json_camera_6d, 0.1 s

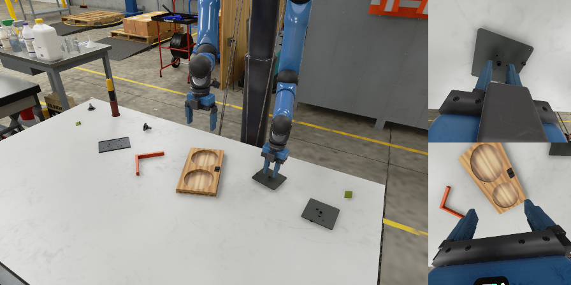R -49 -74 1087, -1 83 55, 87 28 -41, 94. L 235 122 1181, -8 84 53, -84 -34 42, 31. Base. Camera 791, 1 -83 -55
{"right": {"position": [-0.049, -0.074, 1.087], "rotation": [0.490, -0.479, 0.729, 0.872, 0.275, -0.405], "gripper": 0.094}, "left": {"position": [0.235, 0.122, 1.181], "rotation": [-0.540, 0.416, -0.732, -0.838, -0.344, 0.423], "gripper": 0.031}, "base": [0.000, 0.000, 0.000]}

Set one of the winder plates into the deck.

{"right": {"position": [-0.049, -0.073, 1.087], "rotation": [0.490, -0.479, 0.729, 0.872, 0.275, -0.405], "gripper": 0.094}, "left": {"position": [0.234, 0.123, 1.181], "rotation": [-0.540, 0.416, -0.732, -0.838, -0.344, 0.423], "gripper": 0.025}, "base": [0.000, 0.000, 0.000]}
